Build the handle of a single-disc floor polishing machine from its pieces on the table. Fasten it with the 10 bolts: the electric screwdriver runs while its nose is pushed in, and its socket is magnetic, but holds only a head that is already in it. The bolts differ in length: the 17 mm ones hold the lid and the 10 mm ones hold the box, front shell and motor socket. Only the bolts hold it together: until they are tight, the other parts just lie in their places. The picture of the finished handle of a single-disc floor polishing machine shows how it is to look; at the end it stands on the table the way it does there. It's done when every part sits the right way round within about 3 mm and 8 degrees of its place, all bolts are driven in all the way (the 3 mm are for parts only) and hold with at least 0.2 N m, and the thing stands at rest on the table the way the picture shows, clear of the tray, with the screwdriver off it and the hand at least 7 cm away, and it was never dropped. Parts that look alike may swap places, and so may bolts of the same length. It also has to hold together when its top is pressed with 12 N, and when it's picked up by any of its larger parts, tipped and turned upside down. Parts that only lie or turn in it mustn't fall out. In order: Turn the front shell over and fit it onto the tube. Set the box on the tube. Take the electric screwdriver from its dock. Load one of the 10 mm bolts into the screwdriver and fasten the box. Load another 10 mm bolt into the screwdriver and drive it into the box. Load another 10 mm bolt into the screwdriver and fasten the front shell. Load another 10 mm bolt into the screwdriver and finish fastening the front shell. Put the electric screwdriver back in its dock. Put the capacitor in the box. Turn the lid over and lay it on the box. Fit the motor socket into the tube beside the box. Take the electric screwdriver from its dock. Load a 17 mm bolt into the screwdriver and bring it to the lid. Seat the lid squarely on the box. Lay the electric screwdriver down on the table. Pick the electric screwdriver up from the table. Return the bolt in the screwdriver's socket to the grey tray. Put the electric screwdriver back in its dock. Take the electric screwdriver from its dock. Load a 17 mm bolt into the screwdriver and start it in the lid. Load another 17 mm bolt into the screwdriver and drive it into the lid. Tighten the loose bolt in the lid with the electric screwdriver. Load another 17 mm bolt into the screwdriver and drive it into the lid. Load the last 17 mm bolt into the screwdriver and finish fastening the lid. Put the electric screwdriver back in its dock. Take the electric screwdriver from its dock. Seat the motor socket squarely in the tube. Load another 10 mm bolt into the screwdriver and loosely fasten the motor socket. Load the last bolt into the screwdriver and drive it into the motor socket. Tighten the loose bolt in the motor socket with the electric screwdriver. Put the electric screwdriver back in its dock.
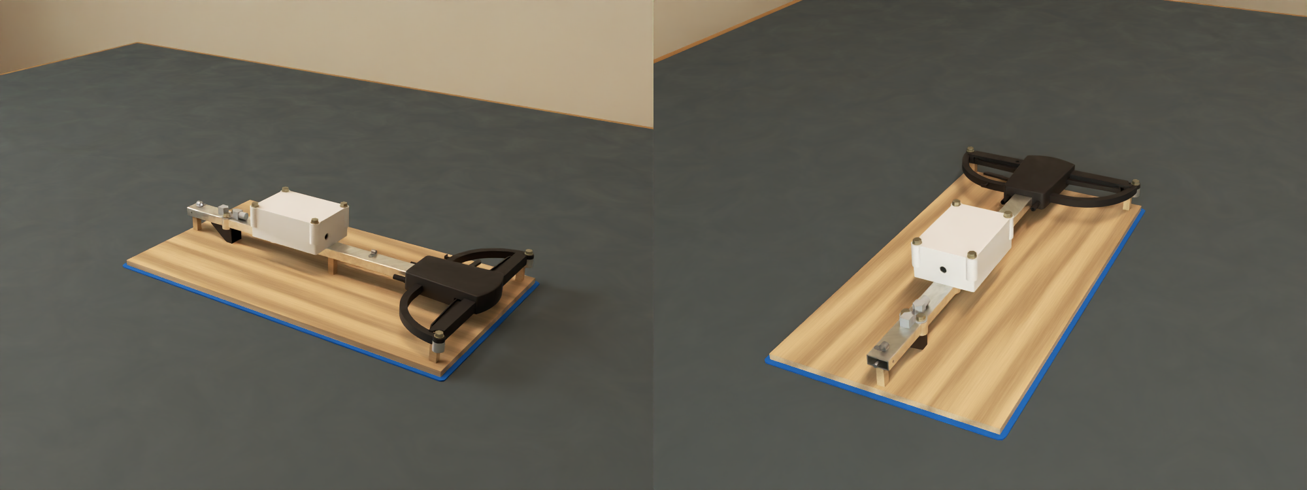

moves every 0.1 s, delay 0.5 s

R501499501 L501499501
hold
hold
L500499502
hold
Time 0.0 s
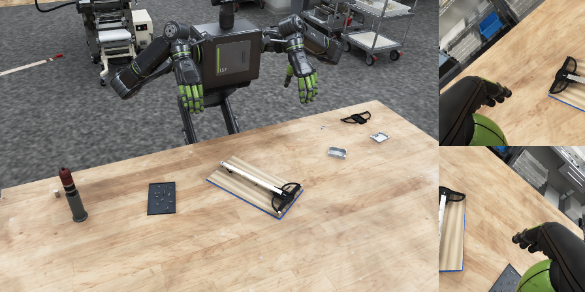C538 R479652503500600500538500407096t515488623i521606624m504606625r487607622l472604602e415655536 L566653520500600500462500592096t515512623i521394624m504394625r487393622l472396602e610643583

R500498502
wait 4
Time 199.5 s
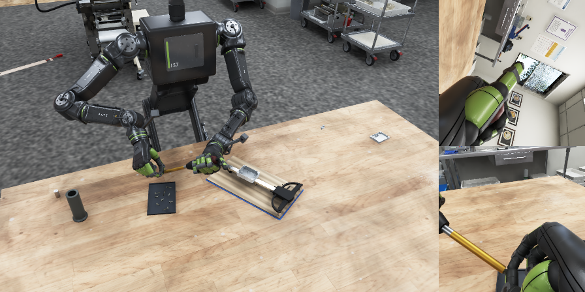C538 R453703466563574477481486403000t518541606i520551607m507545562r490543556l478542551e359677534 L487666450457423452485454587000t567405580i521460577m505465572r489466570l471454576e527690565

R495501503t500495500i499507501m500499510r500496507l501498507
R496501503m500500505r500498507l500498504
R498500502m500500502r500499505
Rm500500502r500500502l500500502
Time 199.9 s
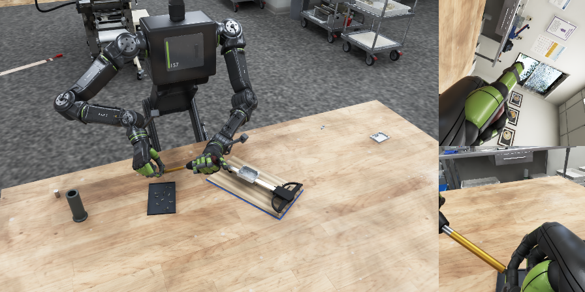C538 R452703466563574477481486403000t518541606i519551607m507544564r490543557l478542551e358677534 L487666450458423452485454587000t567405580i521460577m505465572r489466570l471454576e526690565

Rm500500503r500500502
R500499501
Rl500500501
Rl500500501
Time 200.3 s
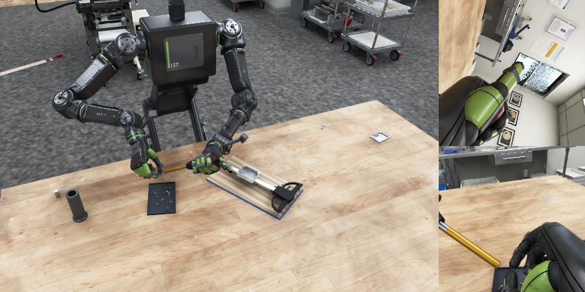C538 R451704466563574477481486403000t518536606i519558608m507544571r490540565l478539556e357676535 L487666450458423452485453587000t567405580i521460577m505465572r489466570l471454576e526690565

hold
hold
hold
hold
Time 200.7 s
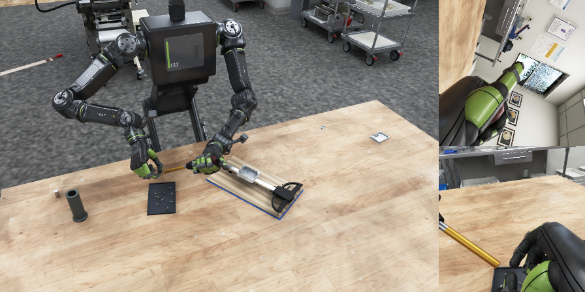C538 R451704466563574477481486403000t518536606i518558608m507544574r490540566l478539559e357676536 L487666450458423452485453587000t567405580i521460577m505465572r489466570l471454576e526690565

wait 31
Rt500499501i500501500
L502497501
R499499502t500499500 L504495500500500499500
R499500502 L507494501500500498500
R499500502500500501500 L509494504500499497500
R503500503500500502500 L513494509499498492500
R508499504499500503500 L517495514499498487500
R517499506499499505500 L521495517498498484500
R526498508498499507500 L522495519497498482500m500499495
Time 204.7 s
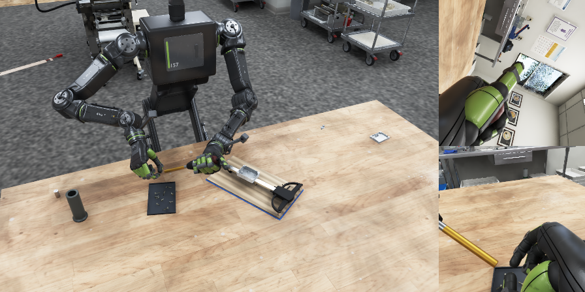C538 R450704467563574477481486403001t518535607i518559608m507544574r490540566l478539559e356676536 L488666449457424452484454587000t567405580i521460577m505465572r489466570l471454576e528689565

R532497510498499509500 L522494520496498480500
R535498511498499510500 L521495521496499480500
R536498512498499510500e539512482 L521495522496499480500
R536498512498499510500 L521494522495500480500
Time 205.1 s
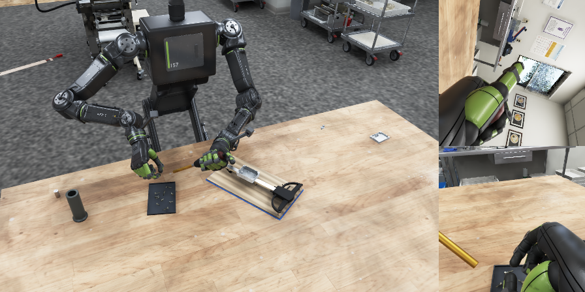C538 R452705467560576477482485403002t518535606i518559608m507544574r490540566l478539559e359678534 L493664453448430451476457587000t567405580i521460577m505465572r489466570l471454576e535692571

R535499511498499510500 L521494521495501480500
R534500510498499510500 L522493520494501481500
R534500510498499510500 L521495520493502481500
R535499510498499510500e543499489 L520495520493502481500
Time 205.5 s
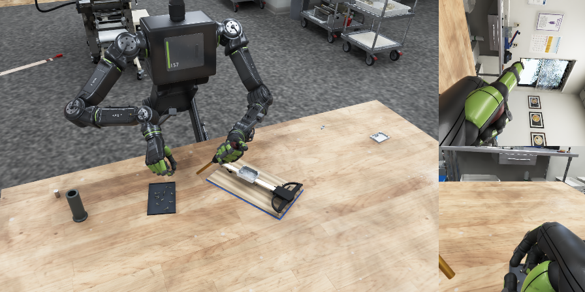C538 R466705471550583476486480403002t518535606i518559608m507544574r490540566l478539559e374685527 L502663462431445453463471588000t567405580i521460577m505465572r489466570l471454576e549691578

R535499510499498510500 L519495519494502482500r500499496
R534499510499498510500 L516496517494503483500
R534500511499499509500 L512500513495503487500
R534499511499499509500 L507504509497502492500
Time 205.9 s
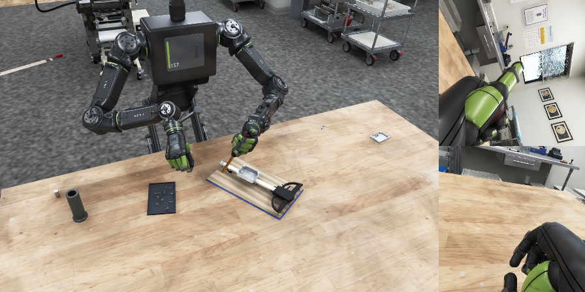C538 R480705475538589474491475404002t518535606i518559608m507544574r490540566l478539559e392688522 L511663470417464457458489590000t567405580i521460577m505465572r489466570l471454576e565680585

R532499510499498509500e541491498 L502505505499501495500
R530498510499498509500 L500504502
R522498508499499507500
R514498505500499504500
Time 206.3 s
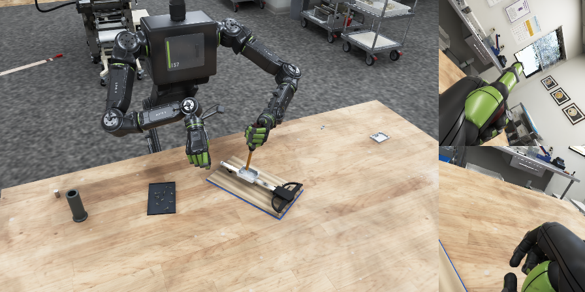C538 R495705479525593473497473404002t518535606i518559608m507544574r490540566l478539559e411687520 L518662478409482462460508591000t567405580i521460577m505465572r489466570l471454576e575668590

R505499502
R501499501500500500500
R499499501
hold
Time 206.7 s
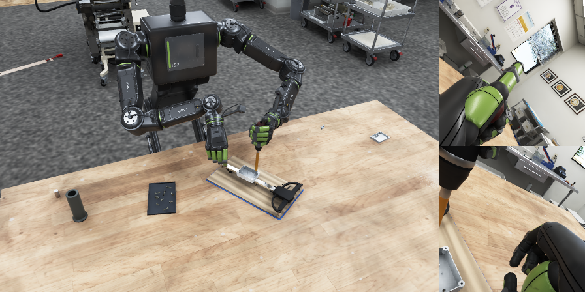C538 R509705484511595472503471404002t518535606i518559608m507544574r490540566l478539559e427683520 L520665480408487464462512592000t567405580i521460577m505465572r489466570l471454576e576668590

hold
hold
hold
hold
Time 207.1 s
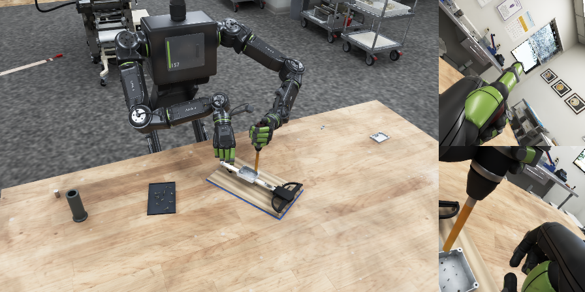C538 R511706484510595472504471404002t518535606i518559608m507544574r490540566l478539559e429683520 L520665480408487464462512592000t567405580i521460577m505465572r489466570l471454576e576668590

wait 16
L498500500
L498501500
L497505500
L496509500
L497510500
L498508500
L499505501
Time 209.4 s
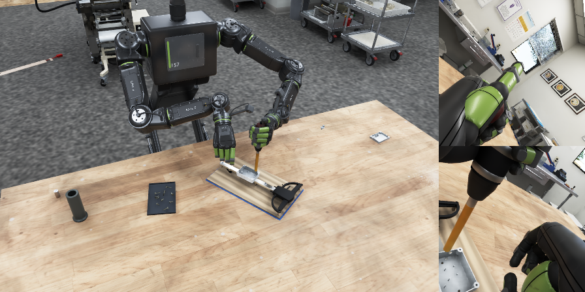C538 R511706484510595472504471404002t518535606i518559608m507544574r490540566l478539559e429683520 L520666479408487464462512592000t567405580i521460577m505465572r489466570l471454576e576668590

L498501501
hold
hold
hold
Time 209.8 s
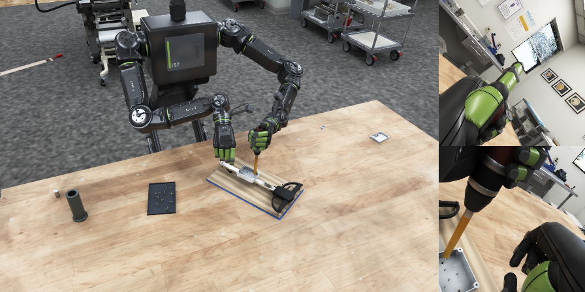C538 R511706484510595472504471404002t518535606i518559608m507544574r490540566l478539559e429683520 L519670479408487464462512592000t567405580i521460577m505465572r489466570l471454576e574670590

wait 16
L498500500
L498501500
L498502500
L499501501
hold
hold
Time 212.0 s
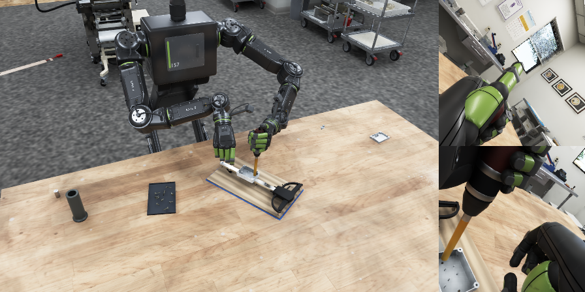C538 R511706484510595472504471404002t518535606i518559608m507544574r490540566l478539559e429683520 L519671479408487464462512592000t567405580i521460577m505465572r489466570l471454576e574671589

hold
hold
hold
hold
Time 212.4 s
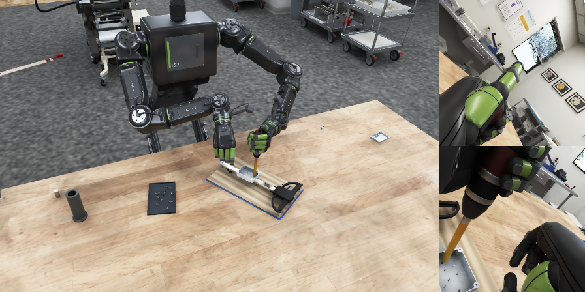C538 R511706484510595472504471404002t518535606i518559608m507544574r490540566l478539559e429683520 L519672479408487464462512592000t567405580i521460577m505465572r489466570l471454576e574671589

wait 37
L498503500
L498508500
L498511501
L499511501
hold
hold
hold
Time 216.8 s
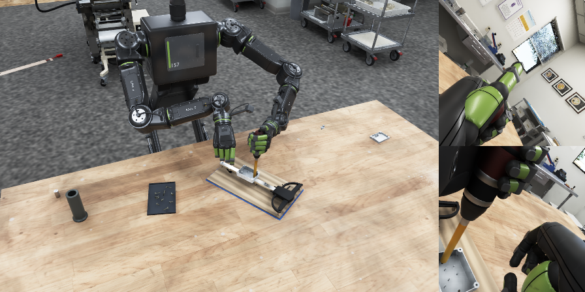C538 R511706484510595472504471404002t518535606i518559608m507544574r490540566l478539559e429683520 L519674479408487464462512592000t567405580i521460577m505465572r489466570l471454576e573672589

L500506500
L500506501
hold
hold
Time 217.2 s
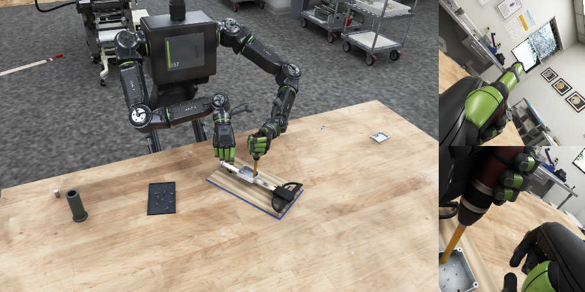C538 R511705485510595472503471404002t518535606i518559608m507544574r490540566l478539559e429683520 L519675479408487464462513592000t567405580i521460577m505465572r489466570l471454576e573672589

R498498500
R494497499500502500500
R486497497501507499500
R474498493503515497500
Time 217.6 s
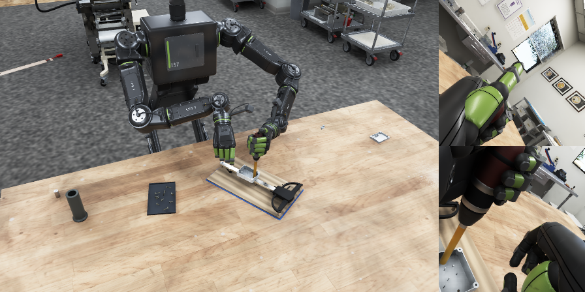C538 R511706484510595472504471404002t518535606i518559608m507544574r490540566l478539559e429683520 L519675479408487464462513592000t567405580i521460577m505465572r489466570l471454576e573672589

R463499488504522494500t500499500i500501500e489504500
R455503484504529493500
R454505483504531493500
R463505486504525495500
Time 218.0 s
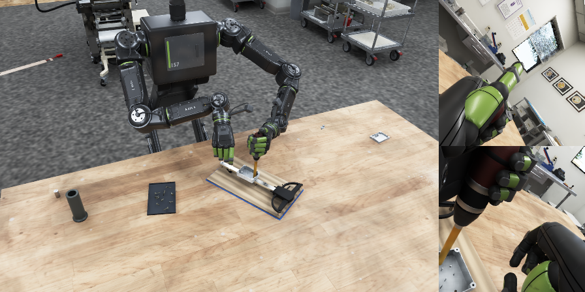C538 R507705483509596472496472404002t518535606i518559608m507544574r490540566l478539559e428683520 L519675479408488464462513592000t567405580i521460577m505465572r489466570l471454576e573672589

R473503489502518497500 L500505501
R478502491501516497500e509522521
R477503491502516497500e518532533
R468505489503521496500e524529537
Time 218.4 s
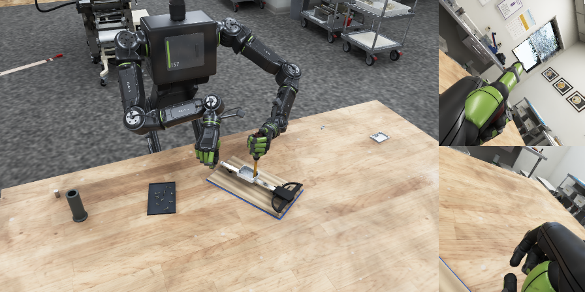C538 R491706478509596474460480410003t518534606i519560608m507544574r490540566l478539559e423686521 L519675479408488464462513592000t567405580i521460577m505465572r489466570l471454576e573672589

R457505484503529495500e527519532
R452508483504534495500e528509524
R451509483504534495500e525499513
R458510486503530496500
